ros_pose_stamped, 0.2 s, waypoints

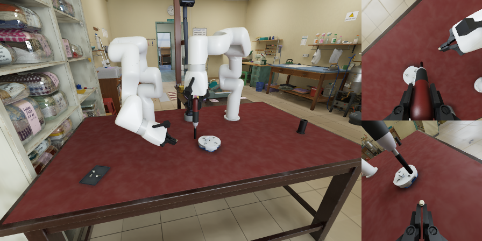R 461 -225 100, 3 83 -56, 88 -28 -38, 3. L 466 -103 286, 0 0 -100, -60 -80 0, 31. Camera 1170 -324 527, -89 19 -41, 21 98 -2
right_pose: {position: {x: 0.4611, y: -0.2251, z: 0.1003}, orientation: {x: -0.761, y: -0.446, z: -0.251, w: 0.398}}
right_gripper: {position: 0.0031}
left_pose: {position: {x: 0.4660, y: -0.1031, z: 0.2863}, orientation: {x: 0.948, y: -0.318, z: -0.001, w: 0.001}}
left_gripper: {position: 0.0306}

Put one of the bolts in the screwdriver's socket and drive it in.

right_pose: {position: {x: 0.4585, y: -0.1885, z: 0.0865}, orientation: {x: -0.662, y: -0.554, z: -0.330, w: 0.382}}
right_gripper: {position: 0.0023}
left_pose: {position: {x: 0.4659, y: -0.1031, z: 0.2873}, orientation: {x: 0.948, y: -0.318, z: -0.001, w: 0.001}}
left_gripper: {position: 0.0000}
